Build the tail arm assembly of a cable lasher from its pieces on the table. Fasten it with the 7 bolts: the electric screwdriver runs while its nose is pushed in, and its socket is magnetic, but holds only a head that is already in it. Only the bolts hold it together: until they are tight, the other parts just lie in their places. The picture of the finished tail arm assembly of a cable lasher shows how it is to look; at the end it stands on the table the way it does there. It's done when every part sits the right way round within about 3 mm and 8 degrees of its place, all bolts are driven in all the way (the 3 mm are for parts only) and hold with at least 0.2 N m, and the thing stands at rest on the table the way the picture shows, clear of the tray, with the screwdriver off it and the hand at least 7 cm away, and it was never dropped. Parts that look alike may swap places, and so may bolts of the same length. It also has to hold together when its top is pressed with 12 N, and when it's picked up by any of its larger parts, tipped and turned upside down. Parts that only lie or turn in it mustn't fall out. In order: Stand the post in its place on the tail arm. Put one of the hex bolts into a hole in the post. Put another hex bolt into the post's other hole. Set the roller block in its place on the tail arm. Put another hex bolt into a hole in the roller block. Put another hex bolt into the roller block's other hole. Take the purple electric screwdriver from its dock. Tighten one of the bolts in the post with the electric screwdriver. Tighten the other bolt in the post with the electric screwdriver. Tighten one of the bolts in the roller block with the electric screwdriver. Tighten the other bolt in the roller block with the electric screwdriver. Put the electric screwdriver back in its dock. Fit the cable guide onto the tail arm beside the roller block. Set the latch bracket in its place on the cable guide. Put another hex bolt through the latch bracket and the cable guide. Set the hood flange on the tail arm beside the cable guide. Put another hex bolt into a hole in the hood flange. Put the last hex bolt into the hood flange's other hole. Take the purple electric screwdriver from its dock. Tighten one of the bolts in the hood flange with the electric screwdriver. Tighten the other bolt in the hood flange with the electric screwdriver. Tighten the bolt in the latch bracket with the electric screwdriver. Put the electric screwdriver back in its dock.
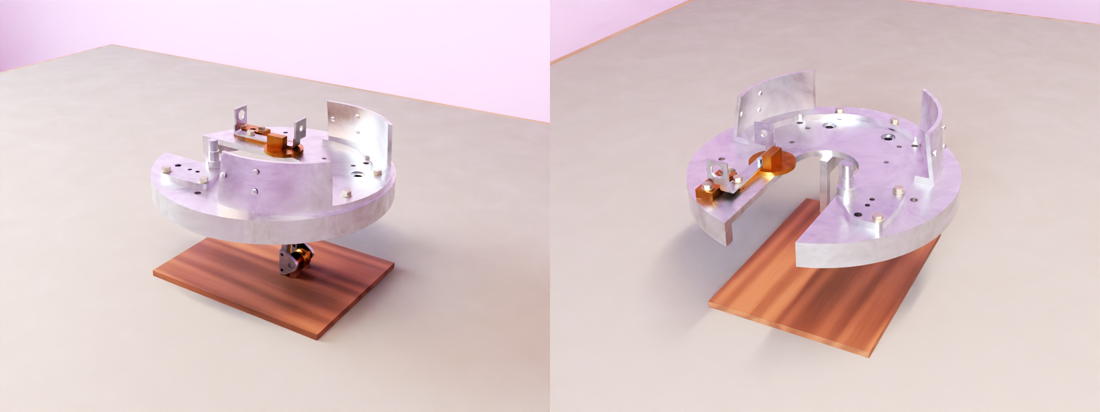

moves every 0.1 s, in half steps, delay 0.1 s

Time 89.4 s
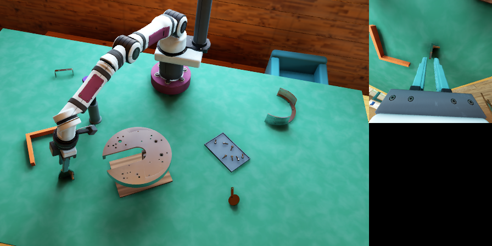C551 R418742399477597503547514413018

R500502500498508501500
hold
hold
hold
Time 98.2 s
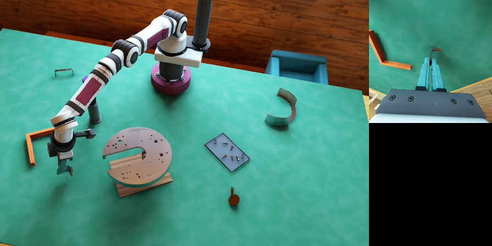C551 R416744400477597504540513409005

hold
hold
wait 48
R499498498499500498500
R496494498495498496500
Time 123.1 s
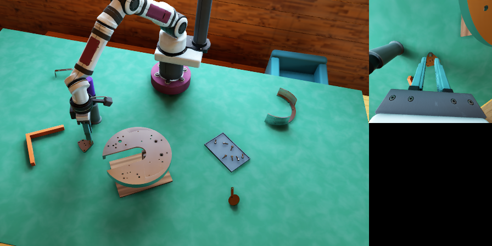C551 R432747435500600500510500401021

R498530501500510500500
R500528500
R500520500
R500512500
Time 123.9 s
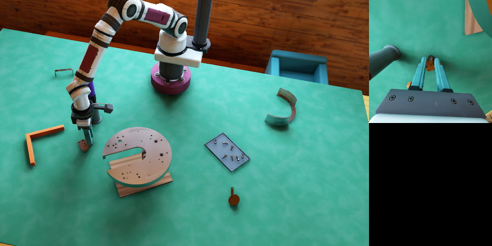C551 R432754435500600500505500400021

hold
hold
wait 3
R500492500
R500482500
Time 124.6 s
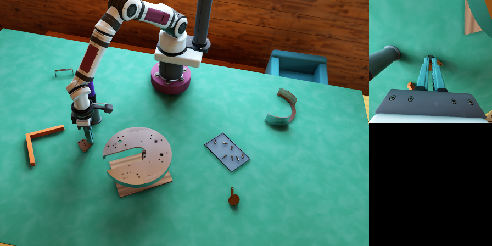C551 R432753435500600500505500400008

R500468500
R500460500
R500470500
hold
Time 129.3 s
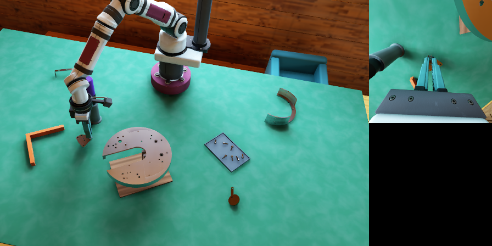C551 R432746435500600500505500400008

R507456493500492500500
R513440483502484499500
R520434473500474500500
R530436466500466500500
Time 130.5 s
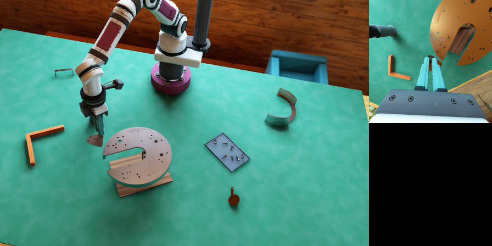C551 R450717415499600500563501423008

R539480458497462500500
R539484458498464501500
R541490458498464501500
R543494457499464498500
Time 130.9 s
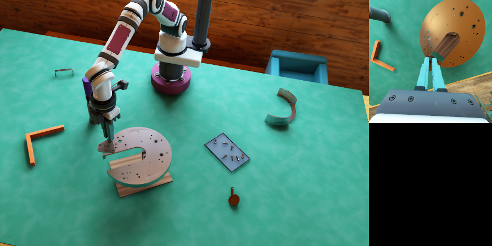C551 R459713407499600500582501443008

R543502454499464498500
R543514454497464500500
R541528461497468500500
R529544472497478500500
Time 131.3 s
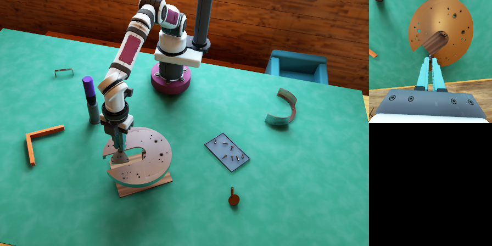C551 R469715397499600499594500467008

R517550483497488500500
R509542491499494498500
R502526499500498500500
hold
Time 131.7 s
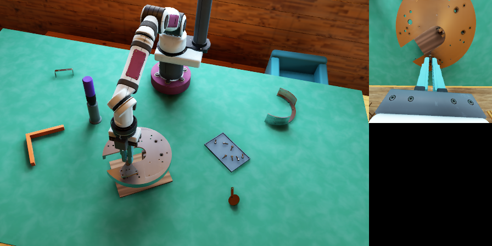C551 R472723394500600498597500475008

hold
hold
hold
R500500500
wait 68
R501500502
R504500502499500498500
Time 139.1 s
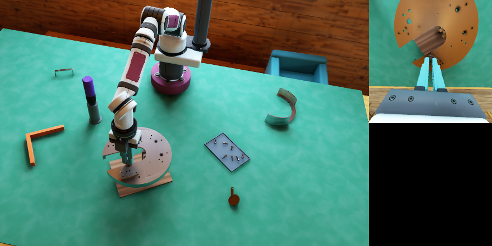C551 R472725394500600498597500475008

hold
R501498502
R500498503
hold
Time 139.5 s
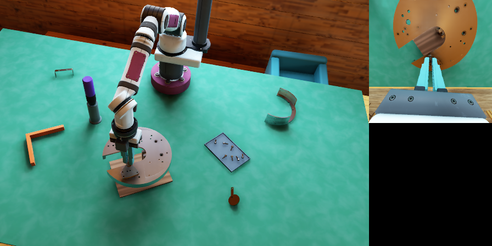C551 R473725395500600498597499475008

R498502501
R498506501
R500508500
R500506500
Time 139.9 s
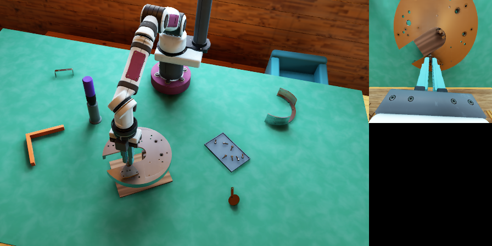C551 R472726395500600498597499475008

R500504500
R500504500
R500504500
R500504500
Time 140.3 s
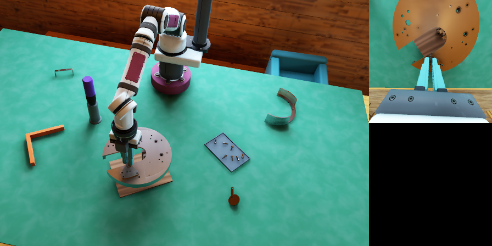C551 R472727395500600498597499475008

R500504500
R500506500
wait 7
R500506500500500500515
R500506500500500500507
hold
hold
R500498500
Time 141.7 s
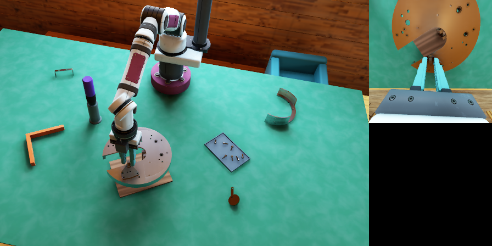C551 R472728395500600498597499475015

R500484500
R500468500
R500460500
R500462500
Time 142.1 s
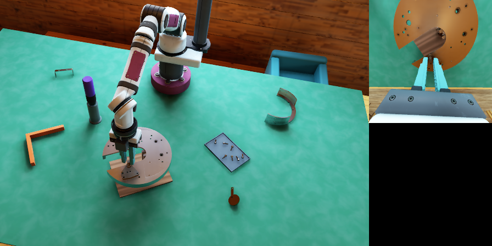C551 R472723395500600498597499475015

R500478500
hold
hold
R500500500
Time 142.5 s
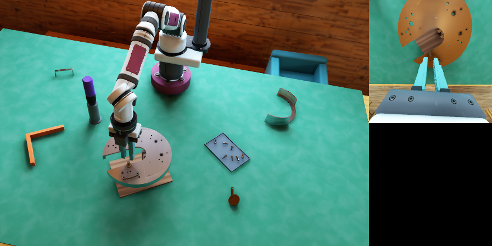C551 R472719395500600498597499475015

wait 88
R500498500500500500540
R507490503500502500540
R518478504502504499540
R537478508502506496534
R558484513502510496500
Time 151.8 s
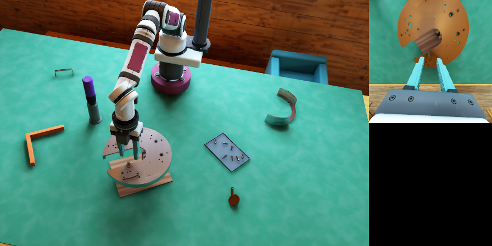C551 R474717396501600498597499474040

R578498520504514495500
R592512525505518494500
R596522527507518493500
R596528527507518493500
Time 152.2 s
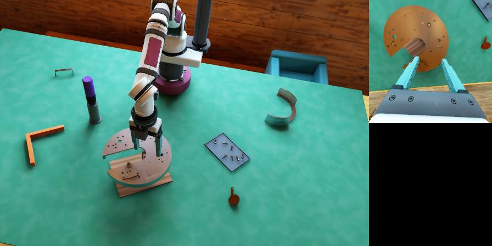C551 R492717400504600501593496463060

R594534529507520493500
R594536529506520491500
R591540528506520491500
R589546528507520493500
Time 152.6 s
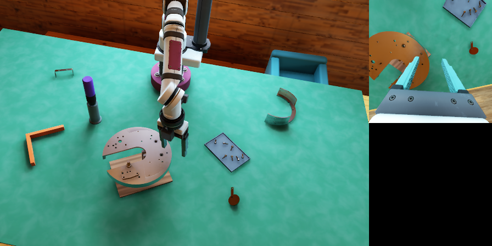C551 R512724406509599504586494450060

R587552526508518494500
R585554526507518493500
R581558523507518493500
R575564523505518494500
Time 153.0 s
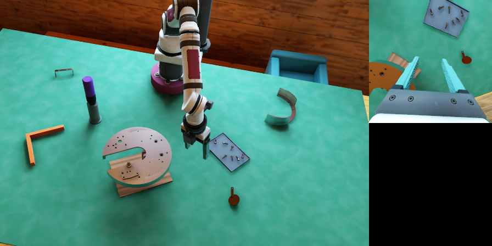C551 R530735412514599508578494438060

R566566520507516495500
R553562516505512497500
R537552510502508496500
R520542508
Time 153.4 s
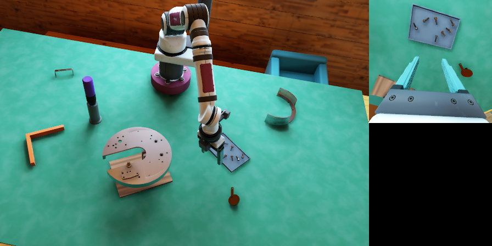C551 R541747415516598510572495431060

R510526503500502497500
R503510500
R499502498
hold
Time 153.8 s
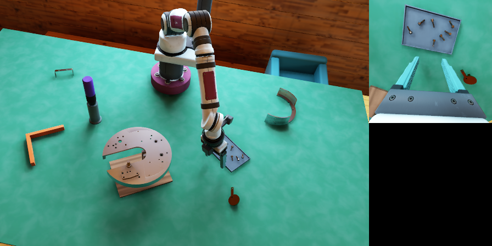C551 R544753416518598511570495429060

hold
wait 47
R501500502500500500460
R501496504500504497460
R503492508503510493460
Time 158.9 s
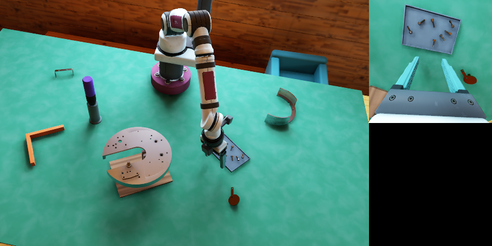C551 R544753416519598510569494428047

R504492517505514487469
R506494523507518483500
R506494525509522479500
R507494527511524477500
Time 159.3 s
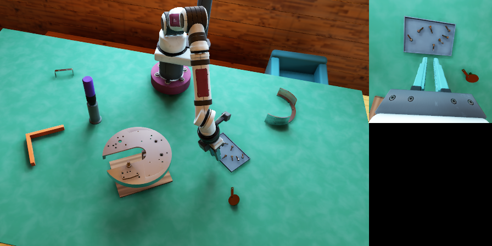C551 R545751421532594511558490419016

R505496528511526477500
R507496527510526476500
R507496527510526476500
R506498525513526476500
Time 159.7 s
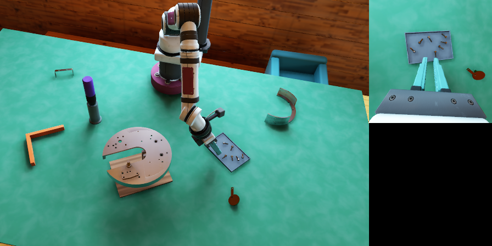C551 R546751426550586510540487409016

R506498525513524476500
R506498525511524477500
R503498525511526477500
R503500525511526475500
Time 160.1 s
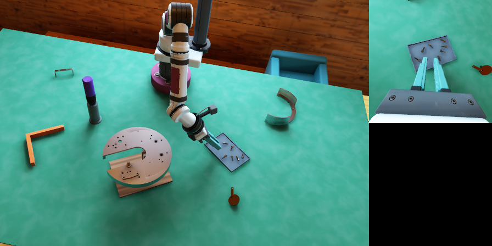C551 R547750432565576505519490402016

R503502525510526476500
R502502523511524477500
R502502520510520480500
R502504516508518484500
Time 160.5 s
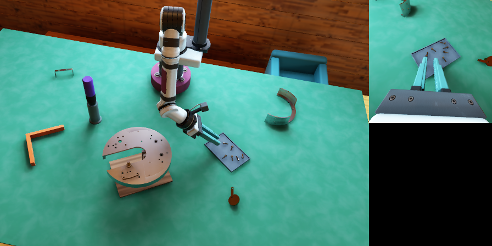C551 R547751436576565499502495400016

R501504512505514489500
R500506507504508492500
R501504504
hold
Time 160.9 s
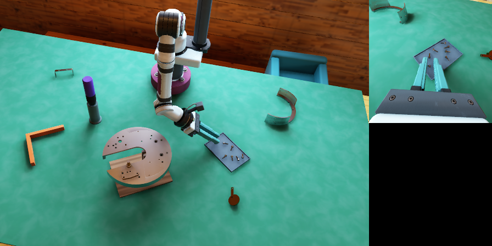C551 R547752439581559494493499400016

hold
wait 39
R502502499
R513510501
R526518501500498500500
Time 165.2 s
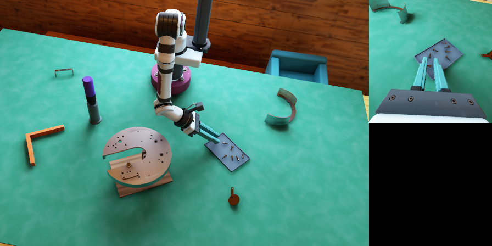C551 R548753439581559494493499400016

R530520501500496500500
R526518499
R519514499
R512508499
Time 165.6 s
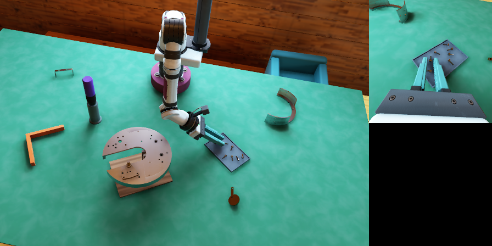C551 R553756439581559496495499400016

R507506500
R507504500
R503504500
hold
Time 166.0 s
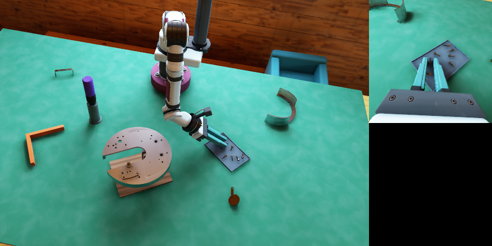C551 R555757439581559496495499400016

R500504500
R501504502501500502484
hold
hold
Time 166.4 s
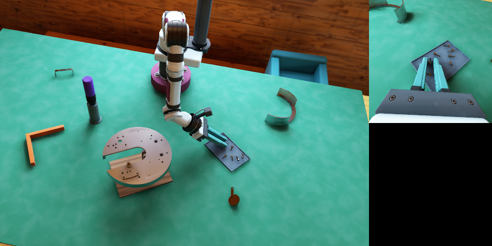C551 R555757439581559496495500400009

R500504500
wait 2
R500500500
R500490500
R500478500
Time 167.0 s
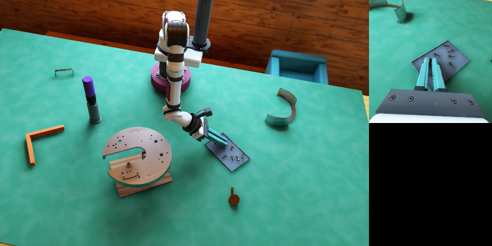C551 R555757439581559496495500400008

R500470500
R500472500
R500484500
hold
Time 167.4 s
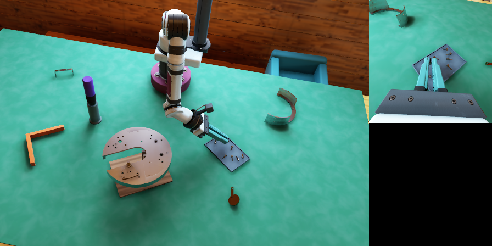C551 R555752439580559496495500400008

hold
hold
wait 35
R497492500498500501500
R494476495498500504500
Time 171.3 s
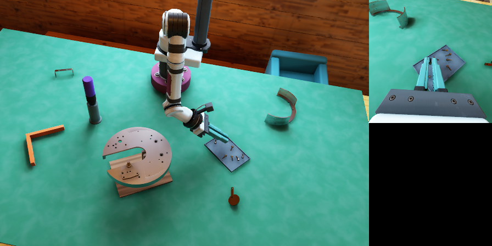C551 R555751439581559496495500400008

R485464486495498511500
R474460477494498519500
R462462468491498526500
R453468462489496533500
